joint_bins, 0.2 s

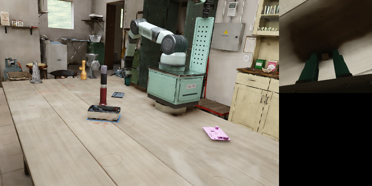R joints 88 69 -14 77 23 36 -96, -60 -594 12, 0 0 -100, 26 97 0, 34. Camera 884 850 420, -58 -77 -27, -81 58 8

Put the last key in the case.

128 128 128 128 128 128 128 81
